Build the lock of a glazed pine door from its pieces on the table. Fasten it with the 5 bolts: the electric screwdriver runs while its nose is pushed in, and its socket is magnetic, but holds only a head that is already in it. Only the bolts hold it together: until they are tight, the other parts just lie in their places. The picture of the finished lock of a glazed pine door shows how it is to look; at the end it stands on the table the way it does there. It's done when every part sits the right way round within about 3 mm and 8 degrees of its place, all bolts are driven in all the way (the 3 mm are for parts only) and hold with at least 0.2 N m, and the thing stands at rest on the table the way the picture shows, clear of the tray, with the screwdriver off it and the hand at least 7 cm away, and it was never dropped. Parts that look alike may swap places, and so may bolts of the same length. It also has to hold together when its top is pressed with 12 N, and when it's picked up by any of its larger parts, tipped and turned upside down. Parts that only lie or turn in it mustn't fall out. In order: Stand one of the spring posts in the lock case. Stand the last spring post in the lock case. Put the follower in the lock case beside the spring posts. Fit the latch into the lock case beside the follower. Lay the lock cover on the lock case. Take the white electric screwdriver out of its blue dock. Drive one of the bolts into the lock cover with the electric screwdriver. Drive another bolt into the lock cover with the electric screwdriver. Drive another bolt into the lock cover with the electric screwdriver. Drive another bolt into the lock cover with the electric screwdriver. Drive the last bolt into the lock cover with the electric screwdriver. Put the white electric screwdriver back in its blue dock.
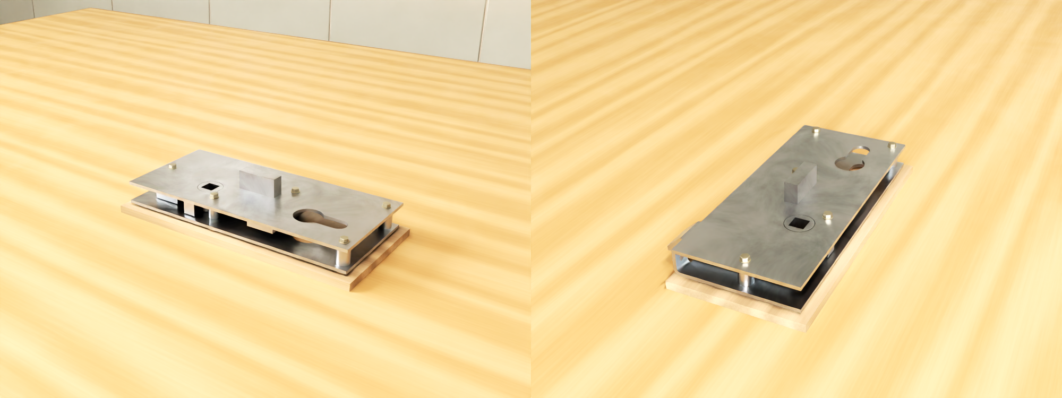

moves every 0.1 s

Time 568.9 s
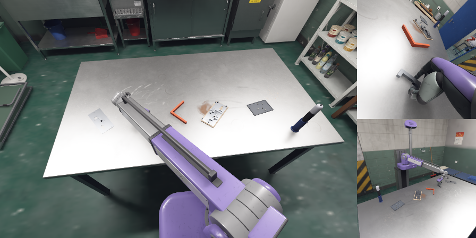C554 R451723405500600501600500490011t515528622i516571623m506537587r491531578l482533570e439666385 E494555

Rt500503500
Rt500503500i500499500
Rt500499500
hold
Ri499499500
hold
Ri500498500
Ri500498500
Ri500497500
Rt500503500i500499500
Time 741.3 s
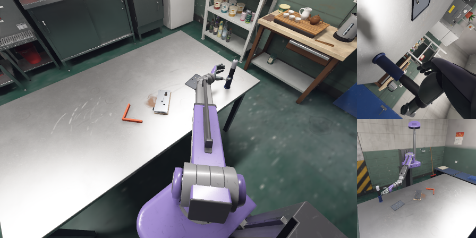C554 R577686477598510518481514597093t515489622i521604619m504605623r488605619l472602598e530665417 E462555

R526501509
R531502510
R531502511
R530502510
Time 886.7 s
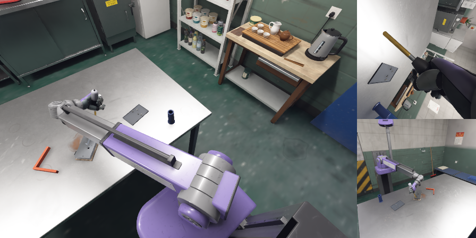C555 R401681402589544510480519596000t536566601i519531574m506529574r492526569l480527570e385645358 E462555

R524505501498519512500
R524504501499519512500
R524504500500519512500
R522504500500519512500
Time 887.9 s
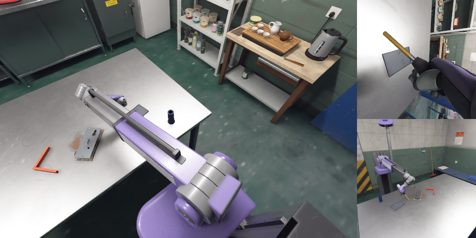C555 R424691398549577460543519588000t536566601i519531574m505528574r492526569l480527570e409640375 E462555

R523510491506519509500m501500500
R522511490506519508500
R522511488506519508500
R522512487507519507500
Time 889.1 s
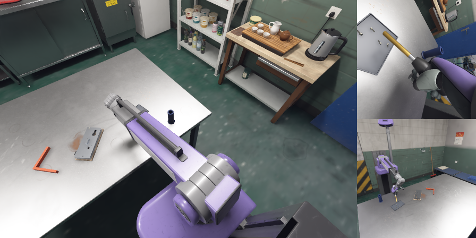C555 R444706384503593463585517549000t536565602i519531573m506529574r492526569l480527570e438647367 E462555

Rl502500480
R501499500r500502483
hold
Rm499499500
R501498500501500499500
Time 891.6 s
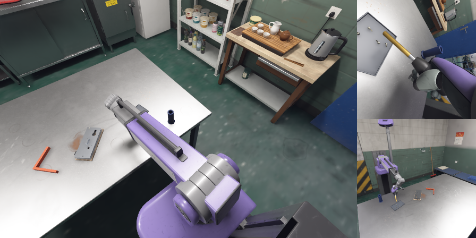C555 R444707384503593464586516549000t536565602i519531574m506529574r492526569l480527570e438648367 E462555

hold
Rr501502483
Rl503500480
Rt498504498
Ri500499491
Rm499500500
Rr500502482
Rl502500480
hold
Ri501499491
Rm501500500
Rt499504498
Rr499502483
hold
hold
hold
Rt498505497
hold
hold
Rm500500499
Rr500502482
Rl503500479
hold
hold
hold
Ri501499491
hold
Rr501502483
hold
hold
hold
hold
hold
Rr500502483l503500480
hold
hold
hold
Rr499502483
hold
hold
Rl502500480
hold
hold
hold
hold
hold
Rm499500500r500502482
Rl503500480
hold
hold
hold
Rm501500500
Rr501502483
hold
hold
hold
Rt498505496m500500499
hold
Rr500502482
hold
Rt498504498
hold
hold
Rr499502483
hold
Rt498504498
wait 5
Rt499504498
Rr500502483
hold
hold
hold
Rt498504498
hold
Rl502500480
hold
hold
Rr501502482
hold
hold
Rl503500480
hold
hold
Rr500502483
hold
Rm499500499
hold
Rr499502482
hold
hold
Rm501499500
hold
hold
hold
Rm500500499
hold
Rr500502483
hold
Rm500501500
Rl502500480
hold
hold
Rm500500499
hold
hold
Rl503500480
hold
hold
hold
hold
Rr501502483
Rt497504498
hold
hold
Rm500499499
Rr500502482
Rt498504498
hold
hold
hold
Ri500499491r499502483
hold
hold
hold
Ri501499491m500501500
Rt499504497
hold
hold
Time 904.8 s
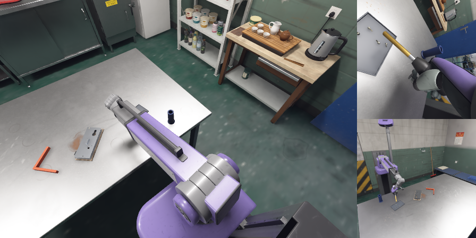C555 R444707384503593464586516549000t536565601i519531573m506528574r491526569l480527570e438648367 E462555

hold
Rr500502482
Rl502500480
hold
Rt498504498
Rm500499500
hold
Rr501502483l503500480
hold
hold
hold
Rm500500499
Rt499505498
hold
Rr500502482
Rt498505497m500501499
hold
hold
Rr499502483
hold
hold
hold
hold
Ri501499491m499499500
hold
hold
hold
Rm501500499
Rr500502482
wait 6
Rm500501500
hold
hold
hold
Rr501502483
hold
hold
Rm500499499
hold
Rr500502483
Rt497505496
hold
hold
hold
Rt498504498r499502483
hold
Rl502500480
hold
Rt498504499
hold
hold
hold
Rl503500480
Rm500501500r500502482
hold
hold
hold
Rt498505497
hold
Rm500499500
hold
hold
Rm500500499r501502483
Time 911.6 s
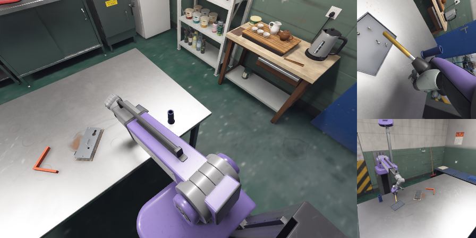C555 R444707384503593464586516549000t536566601i519531573m506529574r492526569l480527570e438648367 E462555

Rt499505496
hold
hold
hold
hold
Rt498504498r500502482
hold
hold
Rr499502483
hold
hold
Ri500499492
hold
hold
Rt498504498
hold
hold
hold
Rt498503499r500502482
hold
hold
Rt498504498
hold
hold
Ri501499491
Rl502500480
Rr501502483
hold
Rt498505497
hold
Rl503500480
hold
Rr500502482
hold
hold
hold
hold
Rr499502483
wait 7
Rr500502482
Rt499505497
Ri502499492
Rl502500480
hold
hold
Ri501499491
hold
Rt498505496l503500480
Ri500499491
hold
Rm500501500r500502483
Rt498505498
hold
Rt498504498
R501501499m500500499
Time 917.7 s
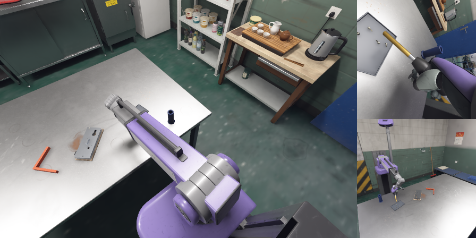C555 R444707384503593464586516549000t536566601i519531574m506530574r492526569l480527570e438648367 E462555

R501505499
R502512498t498504498m500499499
R503516497
R504519496
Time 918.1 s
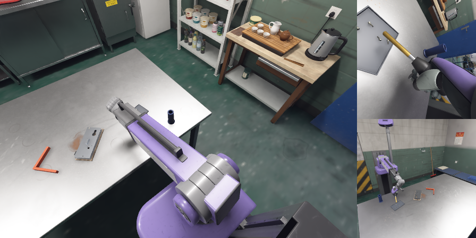C555 R445712383503593464586516549000t536566601i519531574m505529574r492526569l480527570e438651366 E462555

R504519497
R503518499
R502514499500501500500
R501510500
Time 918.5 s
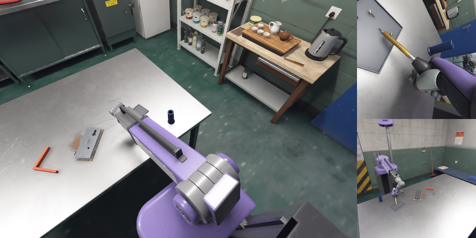C555 R446719383503593463586516548000t536566601i519531574m505529574r492526569l480527570e438658366 E462555

R501505500
R501503500
hold
hold
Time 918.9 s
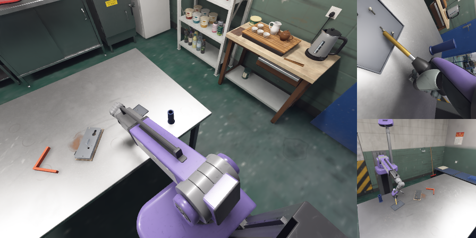C555 R446721383503593464586516548000t536566601i519531574m505529574r492526569l480527570e438659366 E462555

hold
R501499500
hold
Rl502500480
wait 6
Rl503500480
hold
hold
Rt497504498
hold
hold
hold
hold
Rt498504498
hold
hold
hold
hold
hold
Rt499504498
hold
Rm501500500
hold
Rr501502482
hold
Rm499500500l502500480
Rt498505497
Rr500502482
hold
hold
hold
hold
Rl503500480
Ri501499491r499502482
hold
hold
hold
hold
hold
Rm500500499
hold
hold
hold
Rr500502482
hold
hold
Rm501499499
Rl502500480
hold
hold
hold
hold
R502498500
Rm499500500l503500480
R501497501
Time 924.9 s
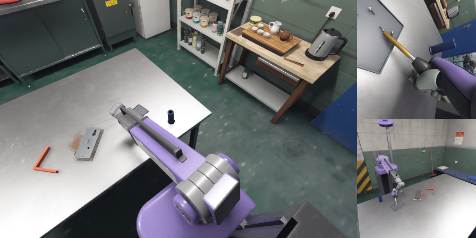C555 R446721383503593464586516548000t536565602i519531574m506528574r492526569l480527570e439659366 E462555

R501496502
R501497503m500501500r501502483
R501498503
R501499503
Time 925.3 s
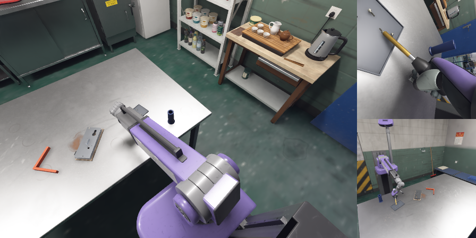C555 R446720384503593463586516548000t536565602i519531574m505529574r492526569l480527570e439659367 E462555

R501499504m500500499
R501499504
R501500504r500502482
R501500503
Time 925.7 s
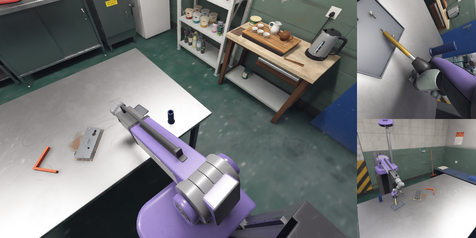C555 R446721385503593463586516548000t536565602i519531574m505529574r492526569l480527570e438659368 E462555

R501499503
hold
hold
Rr499502483
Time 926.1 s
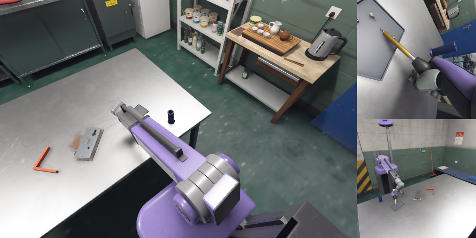C555 R446721386503593464586516548000t536565602i519531573m505529574r492526569l480527570e438660369 E462555

hold
Rm500499499
hold
hold
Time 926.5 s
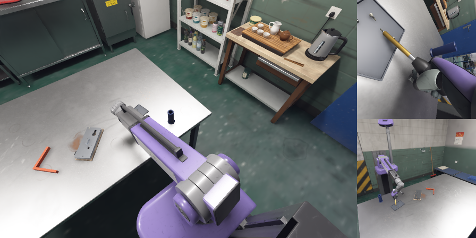C555 R446721386503593464586516548000t536565602i519531573m505529574r491526569l480527570e438660369 E462555

hold
hold
Rl502500480
Rm501500500
hold
hold
Rr500502482
hold
Rl503500480
Rm499500499
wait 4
Ri501498492
hold
Rr501502483
Rm500501500
hold
hold
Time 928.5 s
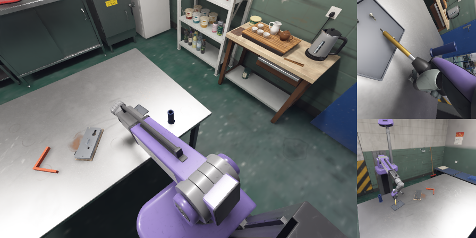C555 R446721386503593464586516548000t536565602i519531574m506529574r492526569l480527570e438660369 E462555

hold
Ri501499491r500502482
hold
Rm501499499
hold
hold
Rr499502483
hold
hold
hold
Rm499500500
hold
hold
hold
Ri500499491
hold
hold
Rr500502482
hold
Ri501499491m501500499l502500480
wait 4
Rl503500480
hold
hold
hold
Rm499500499r501502483
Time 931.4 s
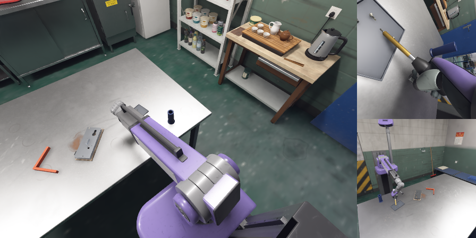C555 R446721386503593464586516548000t536565602i519531574m506529574r492526569l480527570e438660369 E462555

R501498499
R502498499500499500500
R503497499500498500500
R506497501500496500500t497505496
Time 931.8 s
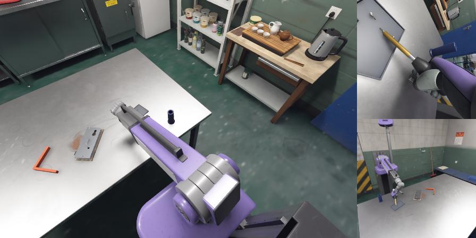C555 R446720385504593464585516549000t536565602i519531574m505529574r492526569l480527570e439659368 E462555

R509497503500493500500r500502482
R510498504500493500500
R507498503m501500500
R504498502501498500500t498504498
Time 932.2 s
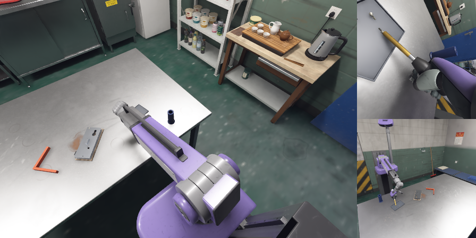C555 R449720387506593464582516555000t535566600i519531574m506529574r492526569l480527570e441659368 E462555

R501499503
R500500504r499502483
R500500505t498504499
R500499507
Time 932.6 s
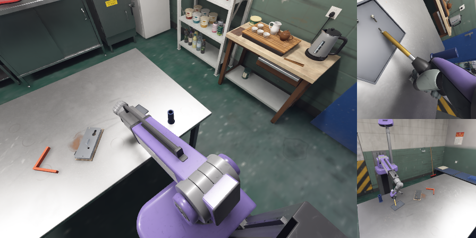C555 R449721388507593465581516556000t535565602i519531574m506529574r491526569l480527570e441660369 E462555

R501498508t499504498
R501498510
R501499511
R500499512m499500499
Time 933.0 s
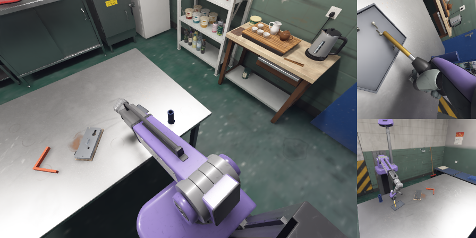C555 R449721392506593465582516556000t536565602i519531574m506529574r491526569l480527570e441660372 E462555

R501498512
R500498512
R500498512r500502482
R499498512
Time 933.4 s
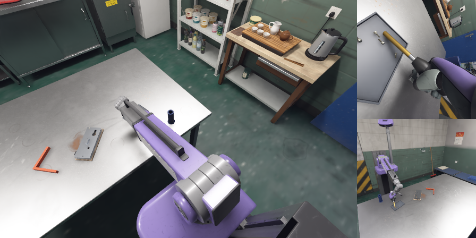C555 R449721397506593464581516556000t536565602i519531574m505529574r491526569l480527570e441660376 E462555

R500498511
R500498510i501499491
R500498508m501500500
R500498506
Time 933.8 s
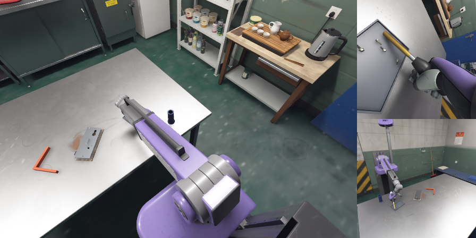C555 R448721400506593464581516556000t536565602i519531574m505529574r492526569l480527570e440660380 E462555

R500498504
hold
hold
Rl502500480
Rr501502483
Rm500499499
hold
hold
Rl503500480
hold
Rr500502483
Rm499500500
hold
hold
Rr499502482
Rm500501499
hold
hold
Rm501500500
hold
Rt498505497
hold
hold
Rl502500480
Rm500500499
Rr500502483
hold
hold
Rl503500480
hold
hold
Rm500499499
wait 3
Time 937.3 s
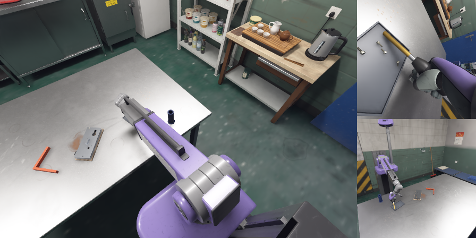C555 R448721401506593465581516556000t536565602i519531574m505528574r492526569l480527570e440660380 E462555

hold
Rt497505498
Rm499500500
hold
hold
Rr501502483
hold
Rt498506496
Rm501501499
hold
Rr500502482
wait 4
Rm500499500r499502483
hold
hold
Rt499505497
hold
hold
R502498500
R502497499m500500499
R502495498
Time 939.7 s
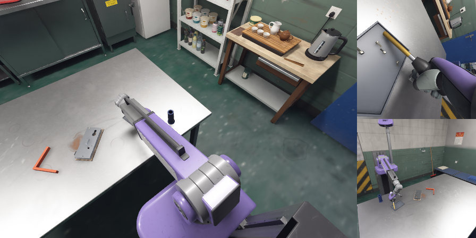C555 R449720401506593465581516556000t536565602i519531574m506529574r491526569l480527570e440660380 E462555

R502494497l502500480
R502494498i500499491r500502482
R502495498t498505497
R501497498
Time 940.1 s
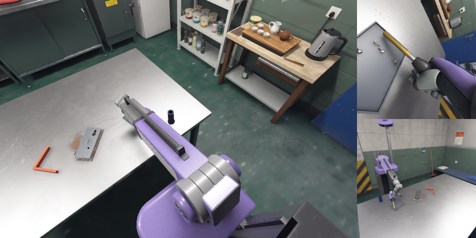C555 R449719400506593465581516556000t536565602i519531574m506529574r492526569l480527570e440659380 E462555

hold
hold
Ri501499491m500501499l503500480
hold
hold
hold
Rr501502483
hold
hold
Rm500499500
hold
Rr500502482
hold
hold
hold
hold
Rr499502483
Rt497505497
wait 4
Rm499501499
Rt498504498
hold
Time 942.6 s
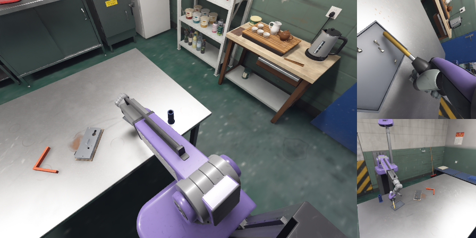C555 R449719400506593465581516556000t536565601i519531574m506529574r492526569l480527570e440659379 E462555

hold
Rm501500500r500502482
hold
hold
hold
Rt499504497m500499499
hold
hold
hold
Rr501502483
Rt498504498
hold
hold
hold
Rr500502482
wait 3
Rm500501500
Rr499502483
hold
Rt498505498
hold
R501497500
R501494499m500499499
R502491499
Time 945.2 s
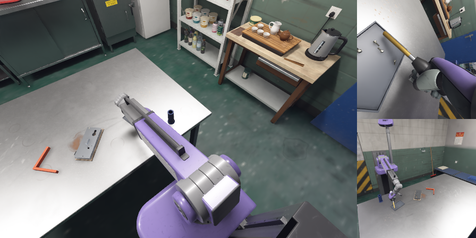C555 R449718400506593465581516556000t536565602i519531574m506529574r491526569l480527570e440658379 E462555

R502487498
R503486498
R502486498r500502482
R502488498
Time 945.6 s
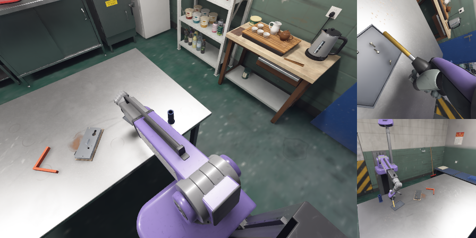C555 R450714399506593465581516556000t536565602i519531574m506529574r491526569l480527570e441655378 E462555

R501492499
hold
hold
Rt498505496
hold
Rl502500481
hold
hold
Ri501499491r501502483
Rt498504498
Rm500501500
hold
hold
Rr500502482l503500480
hold
hold
Rm500499499
hold
Rr499502483
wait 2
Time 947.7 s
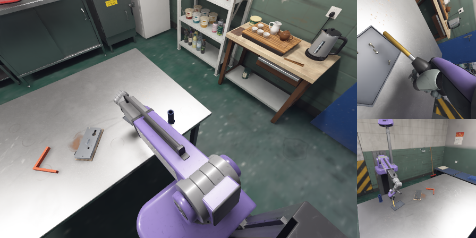C555 R450713399506593465581516556000t536566601i519531574m506529574r492526569l480527570e441653378 E462555

hold
hold
hold
hold
hold
hold
hold
Rr500502482
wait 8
R501497499
R500496498m500501500l502500481
R499493497i501500491
R497491495
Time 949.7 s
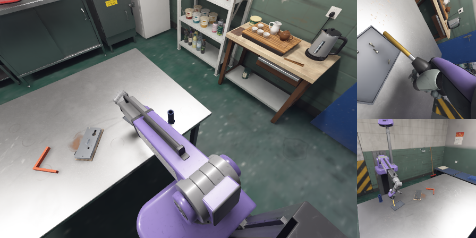C555 R449712398506593465581516556000t536566601i519532573m505529574r492526569l480527570e441653378 E462555

R495488494r501502483
R494486493t499504498m500500499
R495486494i501499491
R496489495m500499499
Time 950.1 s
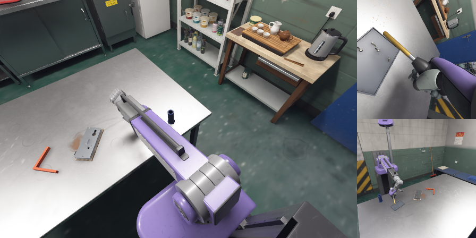C555 R447707396506593465581516556000t536565601i519532573m505529574r492526569l480527570e439649376 E462555

R498493496
Rr500502482l503500480
hold
hold
hold
Rr499502483
hold
R501498500500500500500
hold
Rt498505498
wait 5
Ri500498491
Rt497505497
hold
Rr500502482l502500481
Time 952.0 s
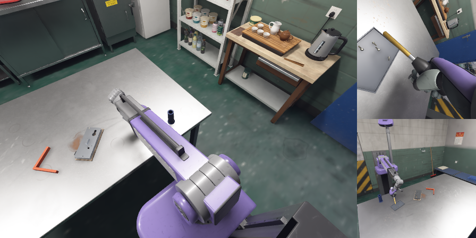C555 R447707395507593464581516556000t536566601i519531574m505529574r492526569l480527570e439648375 E462555

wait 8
Rt498505496i501499491l503500480
hold
Rr501502482
hold
hold
Rt499504498
hold
hold
Rr500502483
Rt498504498
Rm501500500
hold
hold
Rr499502482
hold
Rm499501500
hold
Rt498503498
hold
Rm500500499
Rm500499499
hold
Rt498504498r500502483
hold
hold
hold
hold
hold
Rt498505498
hold
hold
hold
Rr501502482
hold
Rm501500499
Rt498505497
hold
hold
Rr500502483
Ri501499491
Rm499500500
hold
Rr499502482l502500481
hold
hold
hold
hold
Rt498505496
hold
Rl503500480
Rm501499499
Rr500502483
hold
Rt499504498
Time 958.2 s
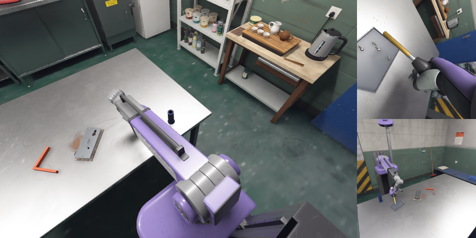C555 R447707395507593464581516556000t536565602i519531574m505529574r492526569l480527570e439648375 E462555

Rm500500499
hold
hold
hold
hold
hold
Rt498505498m499500500
Rr501502482
hold
hold
Rm500501499
hold
Rr500502483
hold
hold
hold
Rr499502482
Rm501499500
hold
hold
hold
Rt497505497
hold
hold
Rl503500481
hold
Rr500502483
hold
Ri500499491m499500499
Rt498505497
hold
hold
hold
hold
Ri501499491l502500481
hold
Rm501501499
hold
hold
Rr501502482
hold
Rl503500481
Rm500499500
hold
Rr500502482
Rt499504497
hold
hold
hold
Ri501499491r499502482
hold
Rm499500499
Rt498504498
hold
hold
hold
hold
Rm501500499
hold
Rr500502482
hold
hold
hold
hold
hold
Rm500501500
hold
hold
hold
hold
Rm500499500
hold
hold
Rr501502483
Rt498505498m499500499
hold
hold
hold
Rr500502482
Rm501500499
hold
hold
Rr499502483
hold
hold
hold
hold
Rt498505496
hold
hold
hold
hold
Rr500502482
Rt498504498
hold
hold
hold
Rt498504498i500499491
hold
Rm499500500l502500481
hold
hold
hold
hold
Rm501500499
Ri501499491
Rl503500480
hold
hold
hold
hold
hold
Rr501502483
hold
hold
hold
hold
Rr500502482
hold
hold
Rm500499500
hold
Rr499502482
hold
hold
Rm500500499
Ri501498491
Rm500501499
hold
hold
hold
Rr500502483
hold
hold
hold
Ri501499491
hold
hold
hold
hold
hold
Rl502500481
Rm499500500
hold
Rr501502482
hold
hold
Rm501500500
Rl503500480
hold
Ri501499490r500502482
hold
hold
hold
Rr499502482
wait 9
R500498499499501501500m500499499r500502483
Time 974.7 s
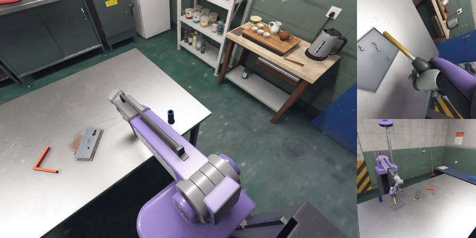C555 R447707395507593464581516556000t536565601i519531573m506529574r491526569l480527570e439648375 E462555

R499498499498502502500
R498497498496503505500i501499491
R497497498494504507500
R495495497492506510500
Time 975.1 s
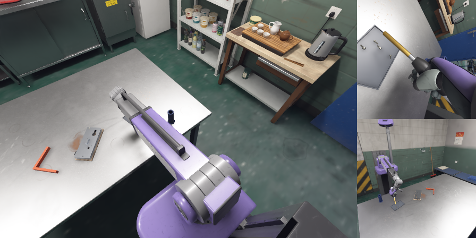C555 R445706394499591458582524551000t536565601i519531573m506528574r492526569l480527570e440647377 E462555

R494494497491508513500
R494494497490509515500m500501500
R495494497490509515500
R495494497490509515500
